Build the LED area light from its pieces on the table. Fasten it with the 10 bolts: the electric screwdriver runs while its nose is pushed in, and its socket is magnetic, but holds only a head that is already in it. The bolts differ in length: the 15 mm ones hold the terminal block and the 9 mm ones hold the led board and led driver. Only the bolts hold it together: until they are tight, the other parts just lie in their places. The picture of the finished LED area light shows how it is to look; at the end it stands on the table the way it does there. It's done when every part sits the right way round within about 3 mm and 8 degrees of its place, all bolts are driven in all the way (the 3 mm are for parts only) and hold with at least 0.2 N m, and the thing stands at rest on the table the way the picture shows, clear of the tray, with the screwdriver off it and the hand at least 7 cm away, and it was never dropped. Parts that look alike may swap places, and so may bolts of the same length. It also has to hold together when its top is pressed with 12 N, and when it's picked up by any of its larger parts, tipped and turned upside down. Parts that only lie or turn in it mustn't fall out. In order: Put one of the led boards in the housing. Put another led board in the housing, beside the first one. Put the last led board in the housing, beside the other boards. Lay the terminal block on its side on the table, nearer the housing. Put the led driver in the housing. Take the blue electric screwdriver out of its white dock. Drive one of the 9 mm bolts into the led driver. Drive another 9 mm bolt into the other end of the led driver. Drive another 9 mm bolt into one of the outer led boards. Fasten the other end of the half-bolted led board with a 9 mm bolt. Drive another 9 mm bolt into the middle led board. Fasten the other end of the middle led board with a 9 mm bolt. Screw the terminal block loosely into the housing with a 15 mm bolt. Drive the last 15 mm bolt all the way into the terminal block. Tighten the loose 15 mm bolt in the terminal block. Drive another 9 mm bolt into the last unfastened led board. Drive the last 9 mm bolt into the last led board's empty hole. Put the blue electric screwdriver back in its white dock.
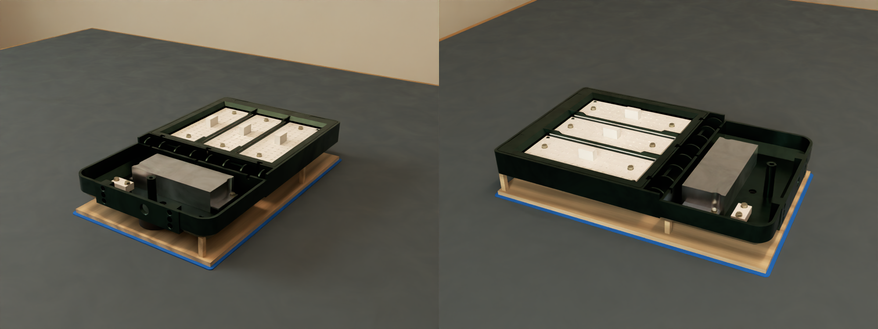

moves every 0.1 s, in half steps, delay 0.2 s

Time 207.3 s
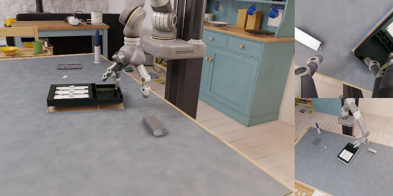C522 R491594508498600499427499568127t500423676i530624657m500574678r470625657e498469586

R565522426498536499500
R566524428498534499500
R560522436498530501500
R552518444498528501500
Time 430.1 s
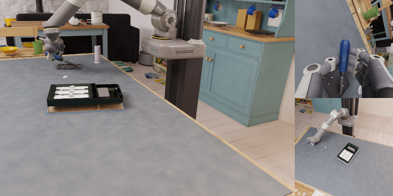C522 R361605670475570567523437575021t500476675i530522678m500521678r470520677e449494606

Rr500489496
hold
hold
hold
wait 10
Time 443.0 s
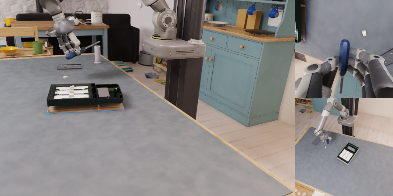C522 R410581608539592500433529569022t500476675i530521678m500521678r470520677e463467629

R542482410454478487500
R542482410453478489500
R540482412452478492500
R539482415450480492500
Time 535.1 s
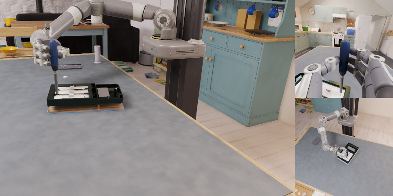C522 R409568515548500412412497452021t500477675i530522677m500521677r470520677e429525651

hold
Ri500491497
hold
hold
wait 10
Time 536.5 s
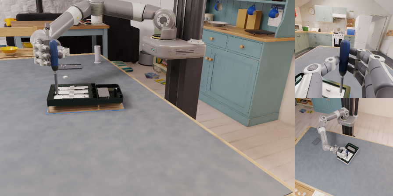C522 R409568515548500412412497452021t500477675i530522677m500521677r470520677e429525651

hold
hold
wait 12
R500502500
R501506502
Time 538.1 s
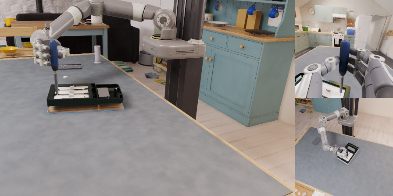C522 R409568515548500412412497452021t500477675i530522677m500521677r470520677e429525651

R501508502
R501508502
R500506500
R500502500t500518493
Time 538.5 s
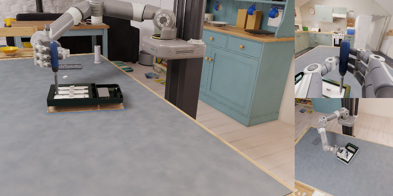C522 R409570515548500412412497452021t500477675i530522677m500521677r470520677e428526651

hold
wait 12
R500500500
R500504500
R500504500
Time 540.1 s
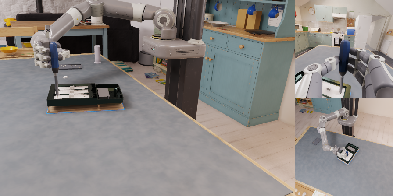C522 R409570515548500412412497452021t500477675i530522677m500521677r470520677e428527651

R500502500
hold
hold
hold
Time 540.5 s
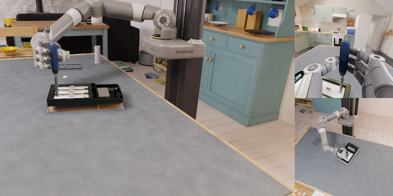C522 R409571515548500412412497452021t500477675i530522677m500521677r470520677e428527650

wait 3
R501500502
R501504502
R500506500
R500506500
R502508499
R500510500
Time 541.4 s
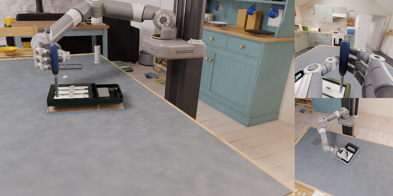C522 R409572515548500412412497452021t500477675i530522677m500521677r470520677e428528650

R500510500500500500500
hold
R500510500
R500510500
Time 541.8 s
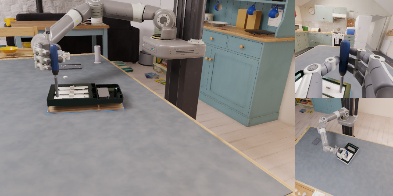C522 R409572515548499412412497452021t500477675i530522677m500521677r470520677e428528650

R500512500
hold
hold
R502510499
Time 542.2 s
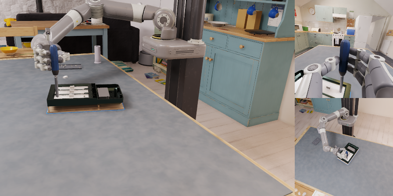C522 R409573515548499412412497452021t500477675i530522677m500521677r470520677e428529650

R502512499
R500512500
hold
hold
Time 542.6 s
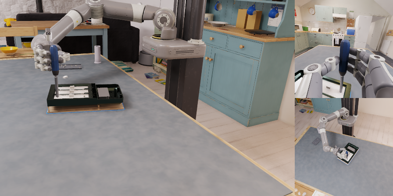C522 R409573515548499412412497452021t500477675i530522677m500521677r470520677e428529650

R500512500
hold
R500512500
hold
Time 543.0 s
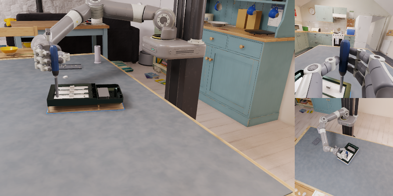C522 R409573515548499412412497452021t500477675i530522677m500521677r470520677e428529650

R500514500
hold
R502512499
hold
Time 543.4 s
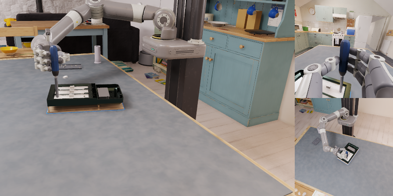C522 R409573515548499412412497452021t500477675i530522677m500521677r470520677e428530650

hold
hold
hold
hold
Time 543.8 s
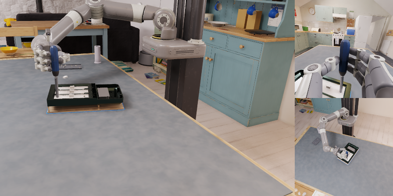C522 R409574515548499412412497452021t500477675i530522677m500521677r470520677e428529650

R500512500
hold
hold
R500512500
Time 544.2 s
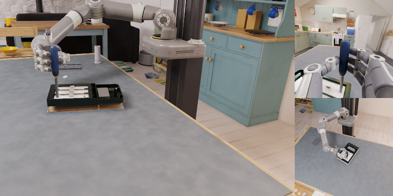C522 R409574515548499412412497452021t500477675i530522677m500521677r470520677e428530650

hold
hold
hold
hold
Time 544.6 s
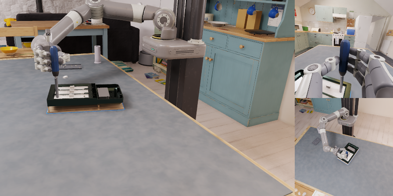C522 R409574515548499412412497452021t500477675i530522677m500521677r470520677e428530650

Rt500514495i500487496m500487495r500484494
Ri500489497r500486495e501486491
Rt500516494m500489496
Rt500517493i500491497m500490497
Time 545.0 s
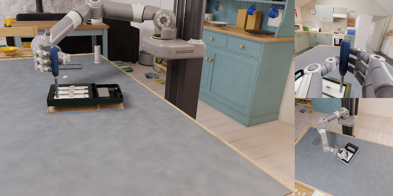C522 R409574515548499412412497452021t500477675i530522678m500522678r470521678e428528649

hold
Rr500488496
hold
hold
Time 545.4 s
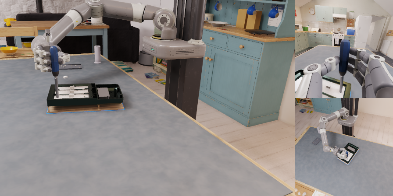C522 R409574515548499412412497452021t500477675i530522678m500521677r470520678e428528649

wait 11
R500508500
R500504500
R500500500
R500500500
R501500502
hold
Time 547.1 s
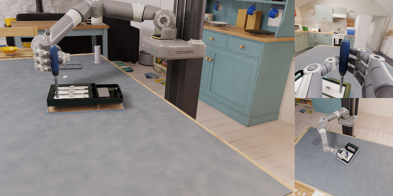C522 R409573515548499412412497452021t500477675i530522678m500521677r470520678e428527649

Rt500517494
hold
hold
hold
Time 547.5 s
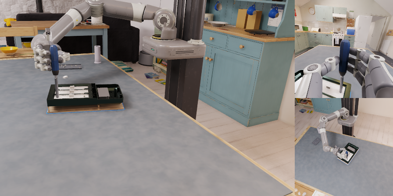C522 R409573515548499412412497452021t500477675i530522678m500521677r470520678e428527649

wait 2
R502504499t500516494i500492498m500491497r500489496
Rt500507498i500496499m500496499r500495498
Rt500499500i500501500m500501500r500501500
Rt500498500i500502500m500502500r500502500
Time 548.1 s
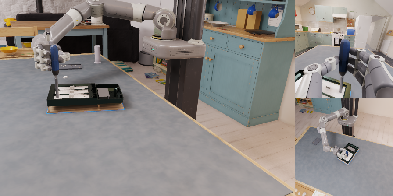C522 R409573515548499412412497452022t500476675i530522678m500521678r470520678e428527649

Rt500497500i500503500m500503500r500503500
Rt500496500i500504500m500504500r500504500
hold
Rm500503500r500504500
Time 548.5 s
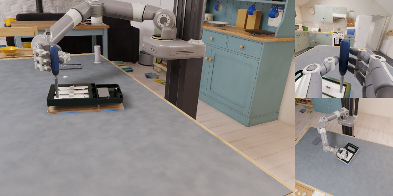C522 R409573515548499412412497452028t500473675i530525678m500524678r470524678e428527649

Rt500498500i500502500m500502500r500503500
Rm500502500
hold
Rt500499500r500501500
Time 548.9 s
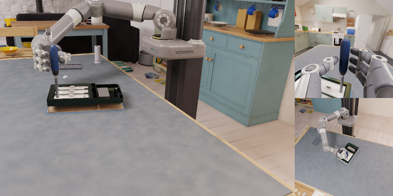C522 R409573515548499412412497452034t500470675i530528678m500528678r470528678e428527649

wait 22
Rr500499500
R499500498502496499500t500501500i500499500m500499500
R498500494503492497500t500504499i500498499m500498499r500498499
R500500494503492495500t500506498i500497499m500497499r500497499
R501500498501496498500t500505499
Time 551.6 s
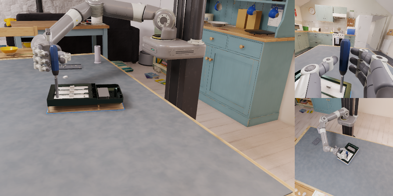C522 R409573515550500413413498450035t500470675i530528678m500528678r470528678e428527646

Rt500498501i500501501m500501501r500501501
hold
hold
hold
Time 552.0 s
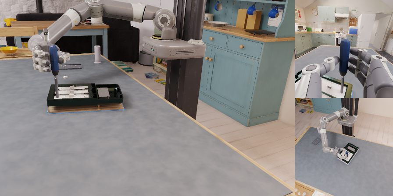C522 R409573514552500415415500448030t500473675i530527678m500527678r470526678e428527645

hold
hold
Rt500501500i500499500m500499500r500499500
hold
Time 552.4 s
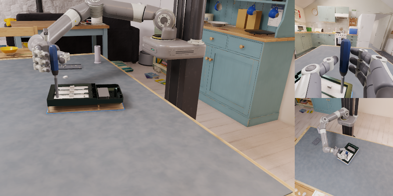C522 R409573514552500415415500448034t500471676i530528678m500528678r470527678e428527645

R499498498
hold
hold
hold
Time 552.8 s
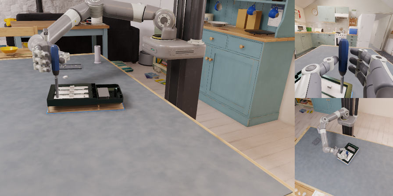C522 R409573514552500415415500448032t500472676i530527678m500527678r470527678e428527645

hold
hold
hold
hold
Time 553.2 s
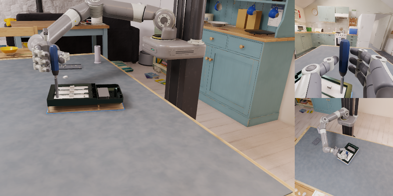C522 R409573514552500415415500448032t500472676i530527678m500527678r470526678e428527645

Rt500501500i500498500m500498500r500498500
Rt500504500i500495500m500495500r500495500
Ri500495500m500495500r500495500
Rt500504500i500495500m500495500r500495500
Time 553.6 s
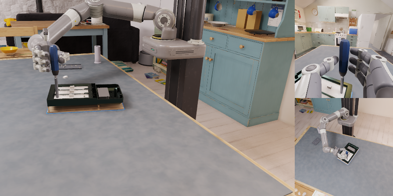C522 R409573514552500415415500448031t500472676i530526678m500526678r470526678e428527645

Rt500499500i500495500m500495500r500495500
Rt500501500i500499500m500499500r500499500
Rt500509497i500496498m500496498r500496498
Rt500518493i500494497m500493497r500493497
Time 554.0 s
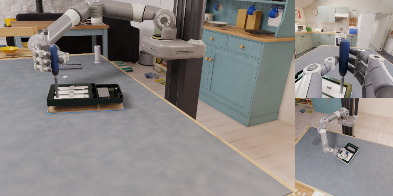C522 R409573514552500415415500448025t500473676i530521678m500521678r470521679e428527645

Rt500522491i500490496m500490496r500490496
hold
Rr500490497
hold
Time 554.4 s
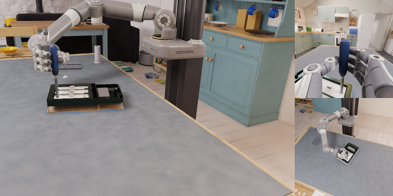C522 R409573514552500415415500448021t500476675i530521678m500521678r470521678e428527645

hold
hold
Rt500519493
hold
hold
hold
hold
hold
hold
hold
hold
hold
hold
hold
Rr500489496
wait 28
Rm500490497
hold
hold
Rt500516494i500492497m500491497r500491497
Rt500507498i500496499m500496499r500496499
Rt500499500i500501500m500501500r500501500
Rt500498500i500502500m500502500r500502500
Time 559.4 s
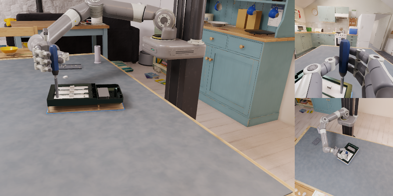C522 R409573514552500415415500448022t500476675i530521678m500521678r470521678e428527645

Rt500497500i500503500m500503500r500503500
Rt500497500i500504500m500504500r500504500
Rt500497500
Rt500498500i500504500m500504500r500504500
Ri500503500m500503500r500503500
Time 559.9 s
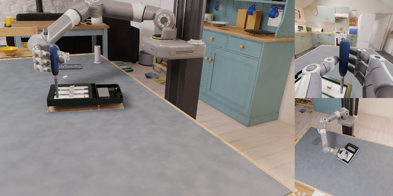C522 R409573514552500415415500448029t500472675i530524678m500524678r470524678e428527645

Rt500499500
Rt500499500r500502500
Rm500501500r500501500
hold
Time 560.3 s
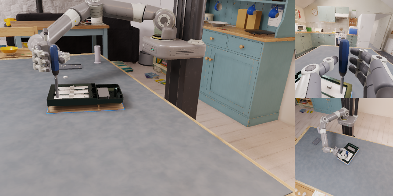C522 R409573514552500415415500448034t500471675i530528678m500528678r470528678e428527645

hold
Rt500499500
hold
hold
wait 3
